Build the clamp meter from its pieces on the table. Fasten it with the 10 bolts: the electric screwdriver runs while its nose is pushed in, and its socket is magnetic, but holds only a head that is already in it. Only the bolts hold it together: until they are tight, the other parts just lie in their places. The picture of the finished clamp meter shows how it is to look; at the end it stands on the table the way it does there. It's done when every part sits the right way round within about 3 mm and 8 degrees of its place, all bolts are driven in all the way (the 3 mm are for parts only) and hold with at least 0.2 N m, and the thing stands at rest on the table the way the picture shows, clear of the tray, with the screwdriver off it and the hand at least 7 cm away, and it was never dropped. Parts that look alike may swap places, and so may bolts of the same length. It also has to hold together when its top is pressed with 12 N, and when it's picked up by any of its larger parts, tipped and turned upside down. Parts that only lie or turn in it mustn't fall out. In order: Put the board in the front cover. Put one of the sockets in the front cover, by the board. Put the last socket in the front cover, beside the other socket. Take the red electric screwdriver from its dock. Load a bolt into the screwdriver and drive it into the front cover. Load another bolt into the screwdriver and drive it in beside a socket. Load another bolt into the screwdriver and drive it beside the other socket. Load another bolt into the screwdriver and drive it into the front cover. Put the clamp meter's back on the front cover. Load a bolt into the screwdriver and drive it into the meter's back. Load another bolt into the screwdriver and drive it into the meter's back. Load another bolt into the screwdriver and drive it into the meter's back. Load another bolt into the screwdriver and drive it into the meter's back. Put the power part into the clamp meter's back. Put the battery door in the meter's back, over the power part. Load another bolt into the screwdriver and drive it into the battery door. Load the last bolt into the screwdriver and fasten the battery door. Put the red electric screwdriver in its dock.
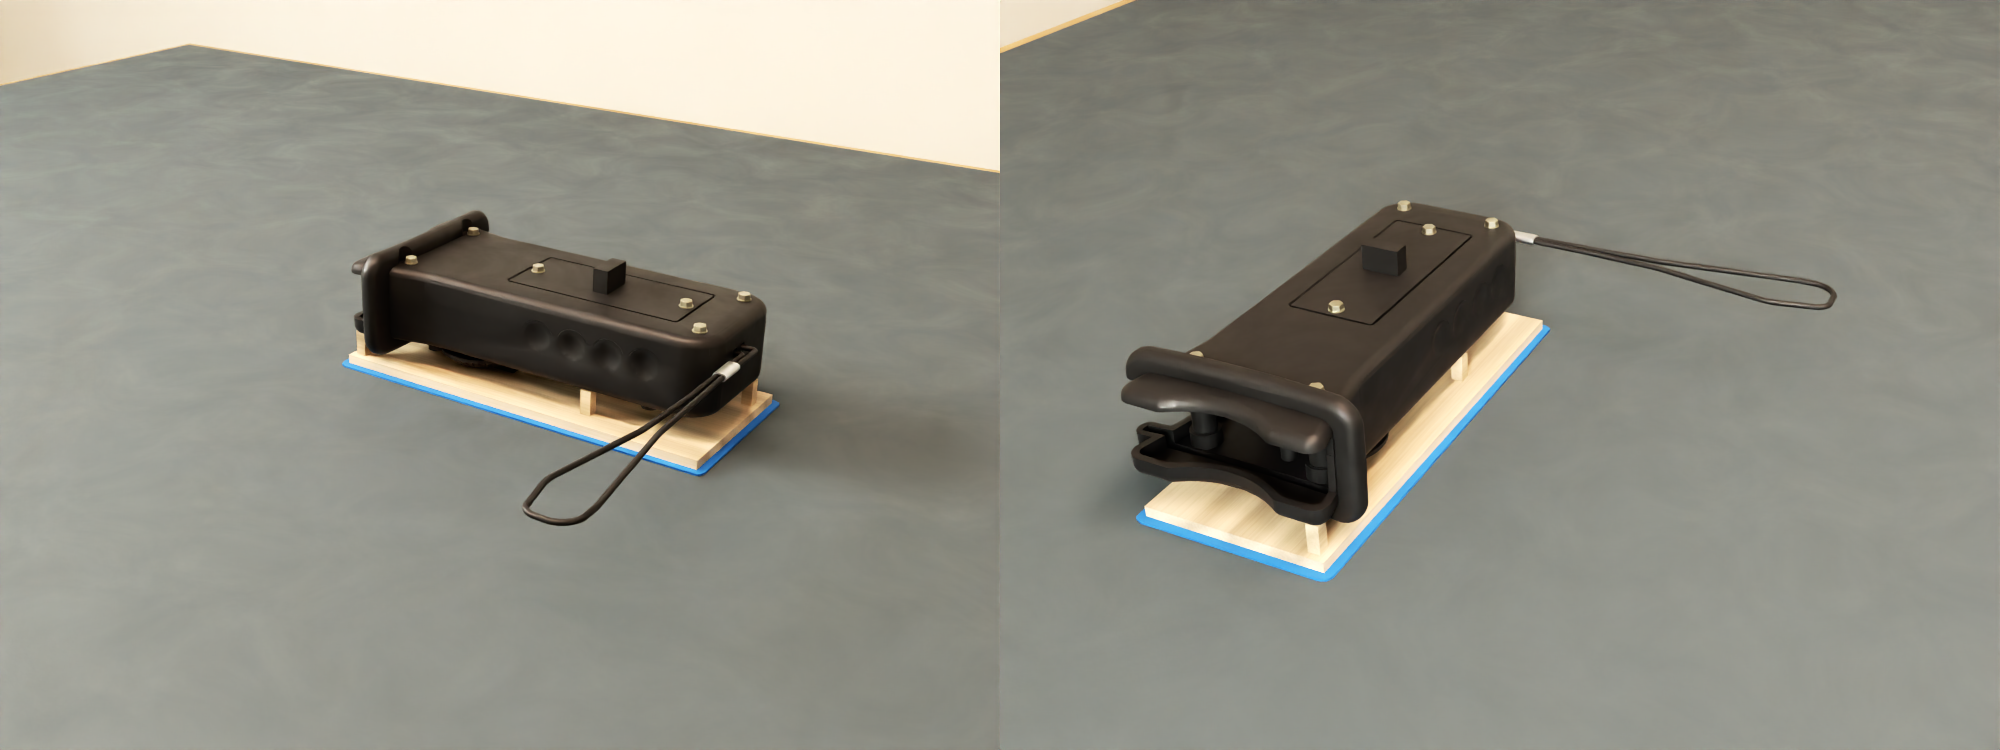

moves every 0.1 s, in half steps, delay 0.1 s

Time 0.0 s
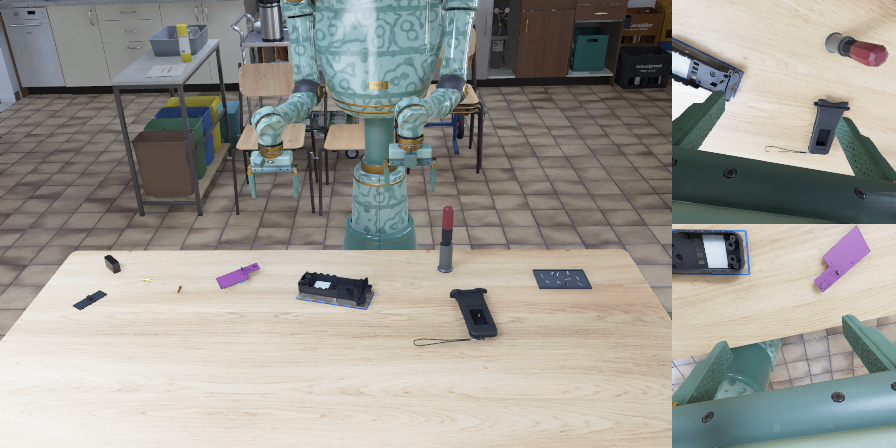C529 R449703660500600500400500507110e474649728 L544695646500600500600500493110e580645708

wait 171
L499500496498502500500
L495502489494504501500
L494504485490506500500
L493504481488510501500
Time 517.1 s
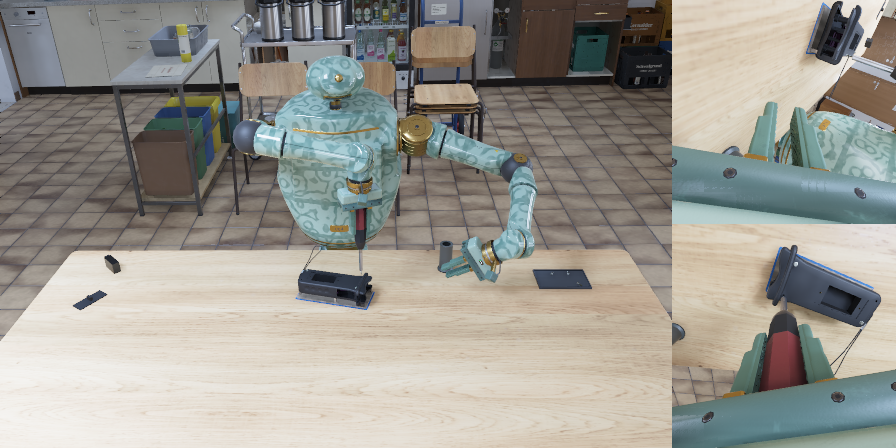C529 R509717631499600502404500472029e439650643 L571750627422557525441419499015e626695680

L572502507558448459500
L570504508556446459500
L574506509554444460500
L578506506552440460500
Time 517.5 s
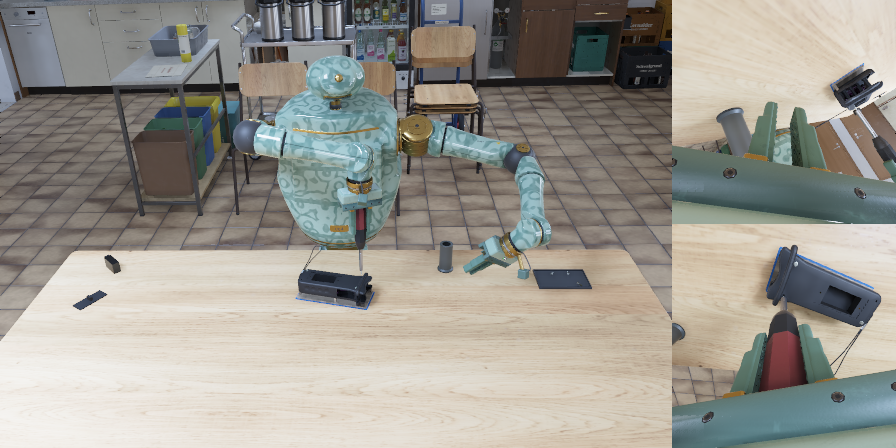C529 R509717631499600502404500472029e439650643 L588751628432570522433453442015e629690685

L576504506550438461500
L574504507547436464500
L571502505543434465500
L569502504540432463500
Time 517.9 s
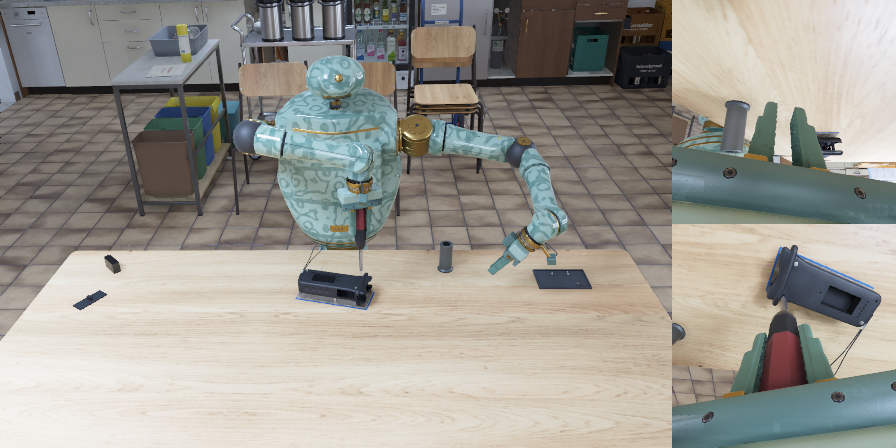C529 R509717631499600502404500472029e439650643 L604752629443580518466497406015e630687688

L569502504538430464500
L571504503535428467500
L570508501533426467500
L572510501529424468500
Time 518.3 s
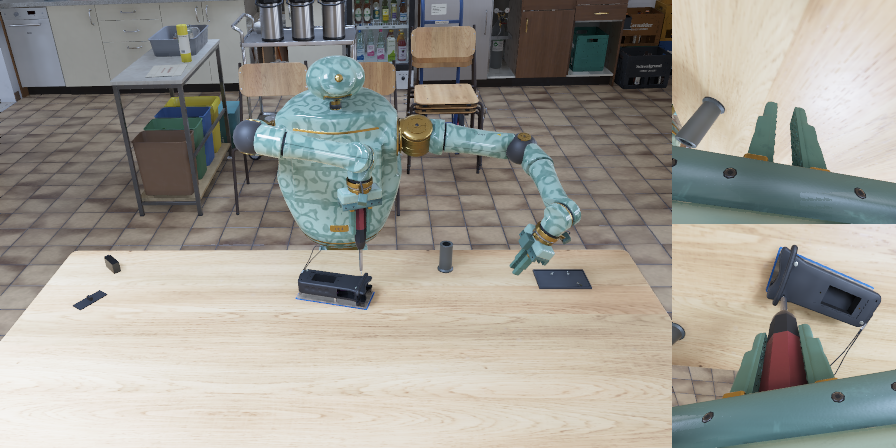C529 R509717631499600502404500472029e439650643 L620753629457589514524526406015e631685690

L575510502525422469500
L576510506523422470500
L576510506521420470500
L572510507518418473500
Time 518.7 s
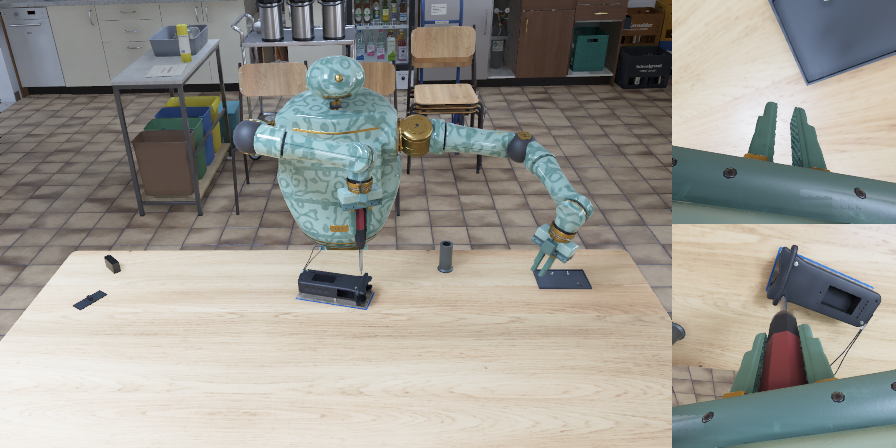C529 R509717631499600502404500472029e439650643 L637756629472596509577528443015e631685691

L572512507512416472500
L576512508510416473500
L576510506508416475500
L573508505504418476500
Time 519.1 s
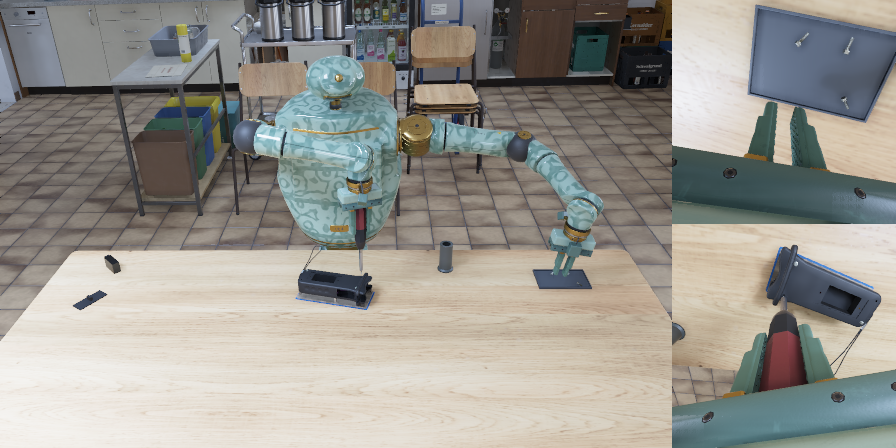C529 R509717631499600502404500472029e439650643 L654758630487599504599513505015e631685692

L563506505501426479500
L553506506498436482500
L536506504497456486500
L521502501498474492500
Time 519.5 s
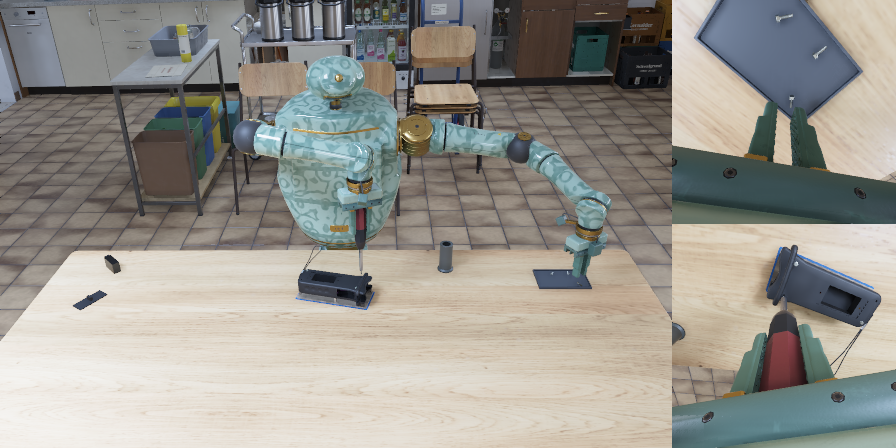C529 R509717631499600502404500472029e439650643 L666760631499600500586501550015e631685692

L510498500
L502498500
L498500500500500500500
hold
hold
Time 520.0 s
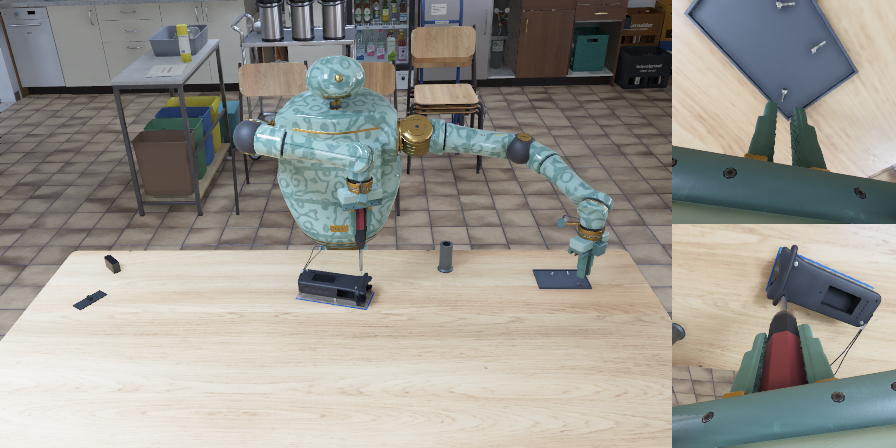C529 R509717631499600502404500472029e439650643 L667760631500600500584500554015e631686691

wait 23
R500500500
R500502500
R500504500
R500506500
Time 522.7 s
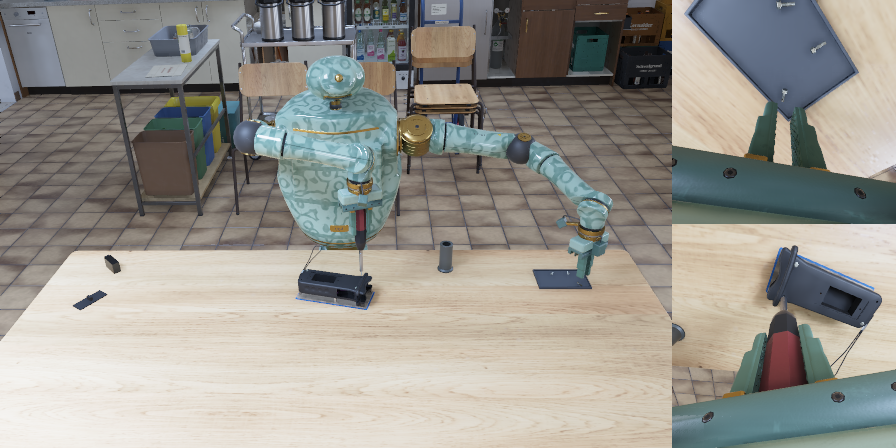C529 R509718630499600502404500472029e439651643 L667760631500600500584500554015e631686691

R499506502
R499506502
R498504500
R498502500
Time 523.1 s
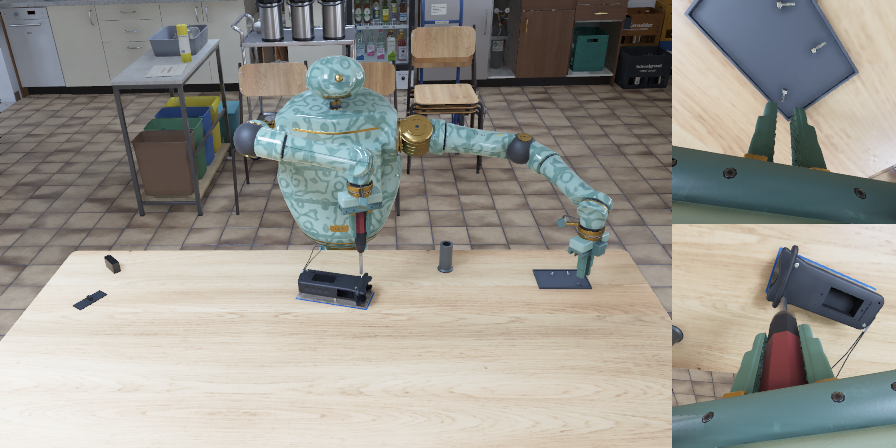C529 R509720630499600502404500472029e439652642 L667760631500600500584500554015e631686691

R498502500
R498504500
R499504502
R500504502
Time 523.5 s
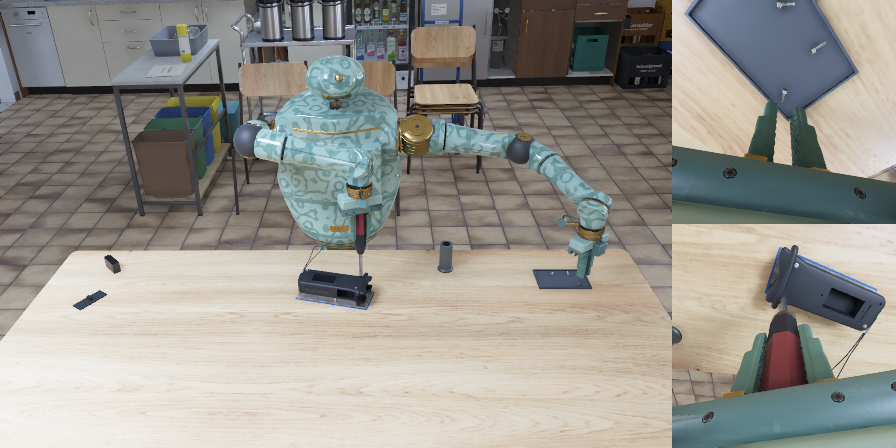C529 R509722630500600502404500472029e439653642 L667760631500600500584500554015e631686691

R500502502
hold
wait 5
R499500502
R499504502
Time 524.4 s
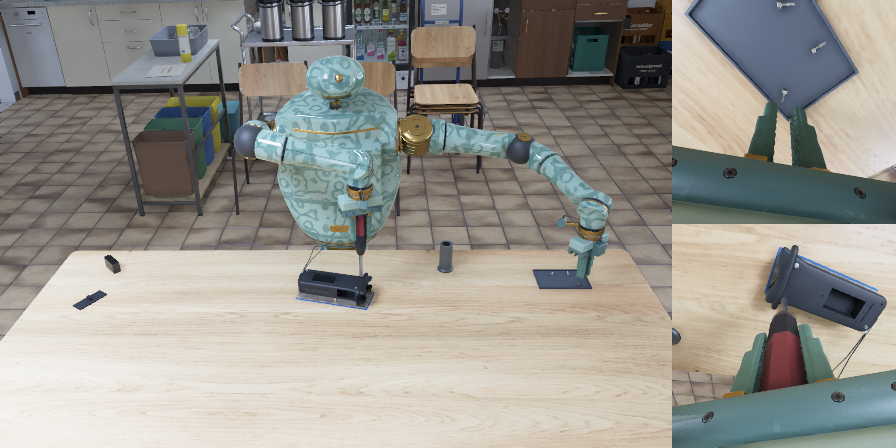C529 R509722631499600502404500472029e439653642 L667760631500600500584500554015e631686691

R500506500
R500506500
hold
hold
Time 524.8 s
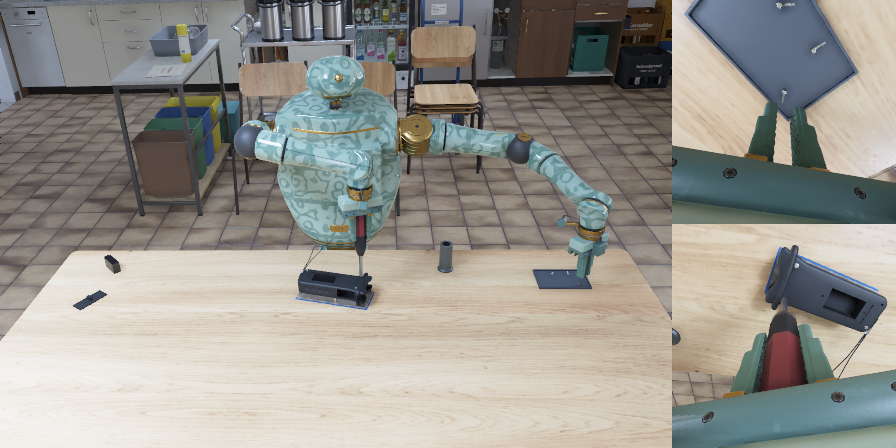C529 R509723630499600502404500472029e439653642 L667760631500600500584500554015e631686691

hold
R499506502
hold
R500506500
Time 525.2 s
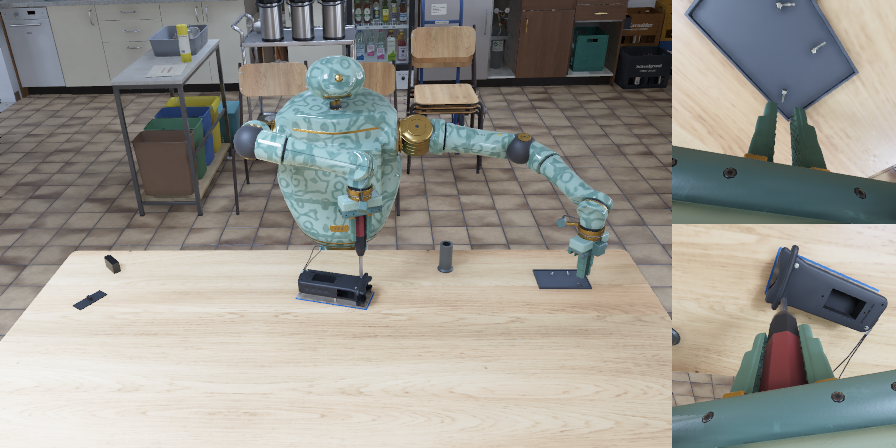C529 R509723631499600502404500472029e439653642 L667760631500600500584500554015e631686691

R500506500
hold
R499508502
hold
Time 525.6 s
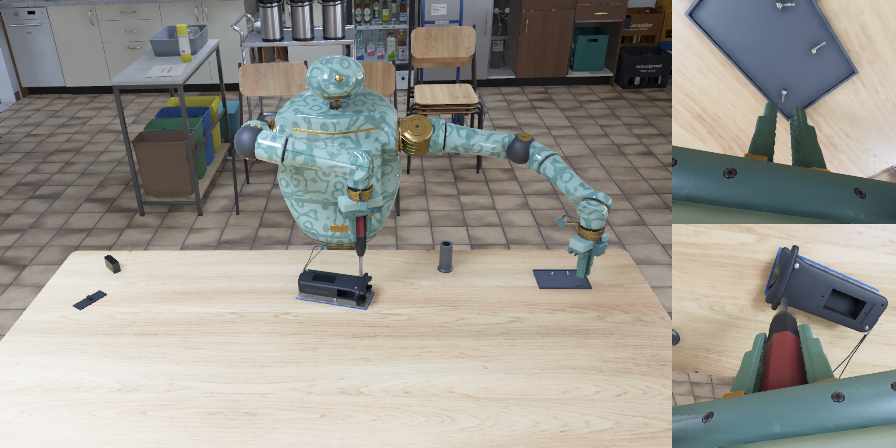C529 R509723631499600502404500472029e439653642 L667760631500600500584500554015e631686691

hold
hold
hold
R500508500
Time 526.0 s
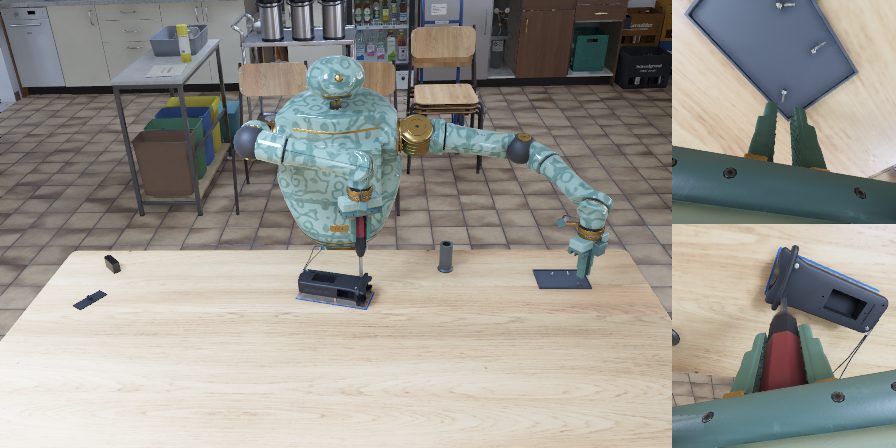C529 R509723631499600502404500472029e439654642 L667760631500600500584500554015e631686691

hold
hold
hold
hold
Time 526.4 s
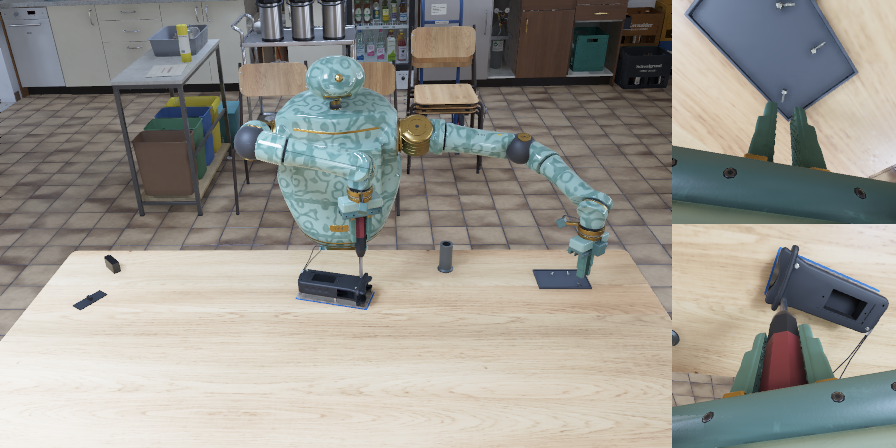C529 R509724630499600502404500472029e439654642 L667760631500600500584500554015e631686691

R499506502
R499508502
hold
hold
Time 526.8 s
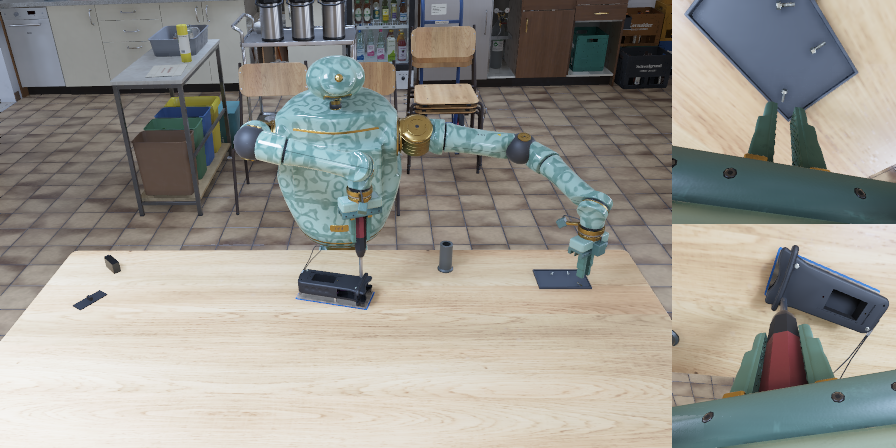C529 R509724631499600502404500472029e439654642 L667760631500600500584500554015e631686691

hold
hold
hold
R500508500
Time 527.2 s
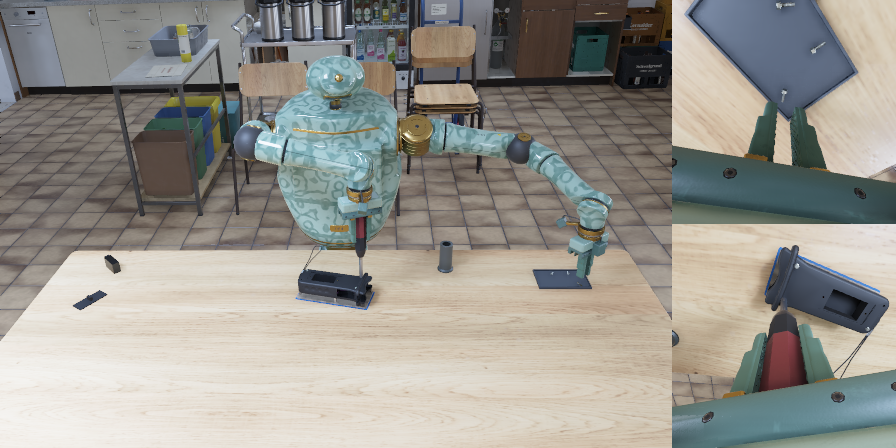C529 R509724631499600502404500472029e439654642 L667760631500600500584500554015e631686691

hold
hold
hold
hold
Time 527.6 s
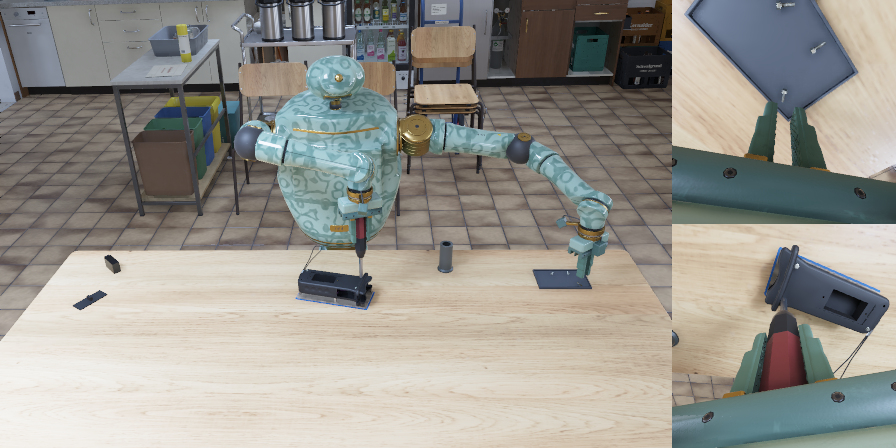C529 R509724630499600502404500472029e439654642 L667760631500600500584500554015e631686691

R499508502
hold
hold
hold
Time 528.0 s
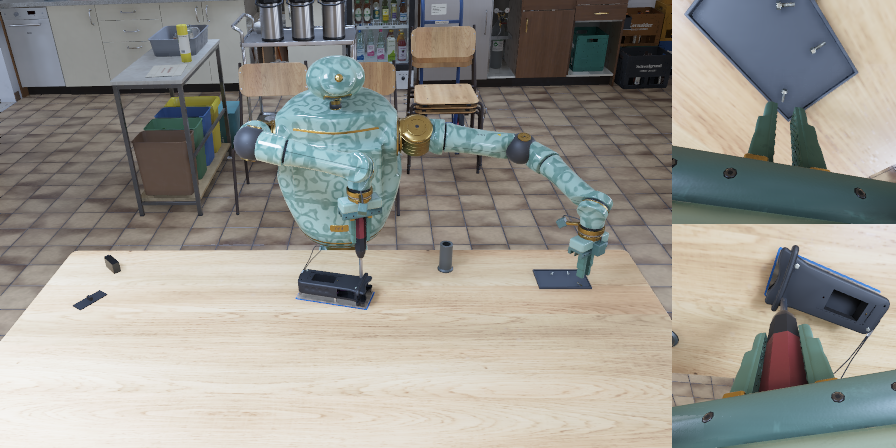C529 R509724631500600502404500472029e439654642 L667760631500600500584500554015e631686691

hold
hold
R500508500
hold
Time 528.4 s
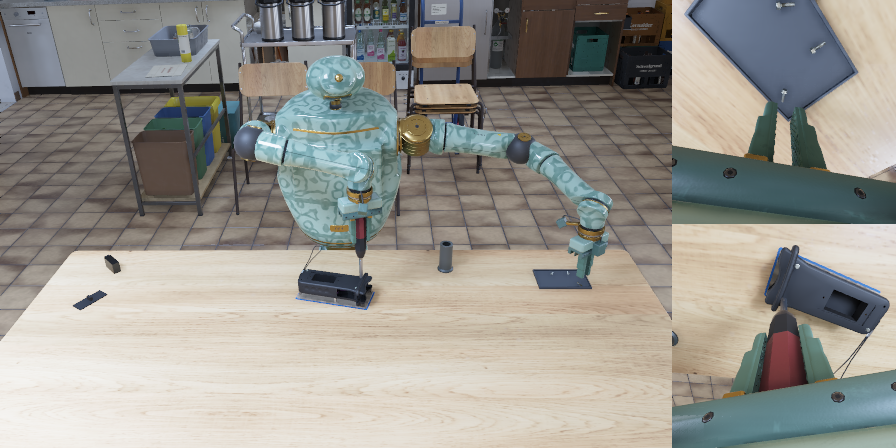C529 R509724631499600502404500472029e439654642 L667760631500600500584500554015e631686691

hold
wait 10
L500500500500500500495
R500504502500496500500 L497504505500498500500
R500500500500492500500 L494510508
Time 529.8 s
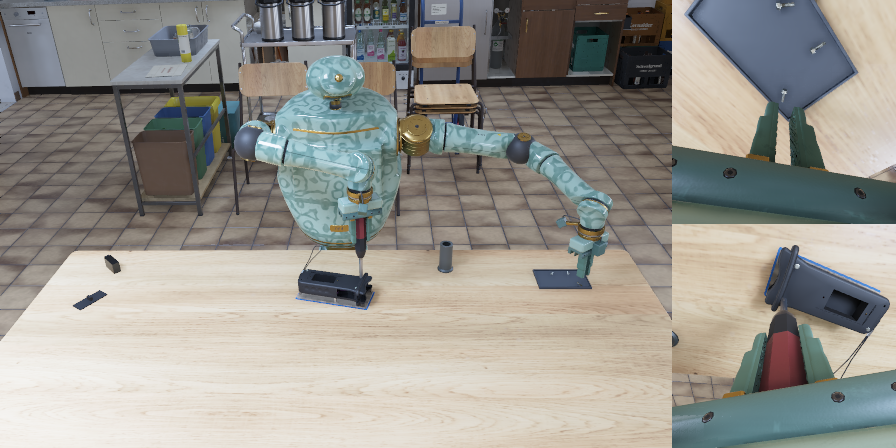C529 R509724630499600502404500472029e439654642 L667760631500600500584500555010e631686692

R500496500500492500500 L492522508500496500500
R498496500500494500500 L492532508500494500500
R499494502500496500500 L493530506
R500490502 L497524503
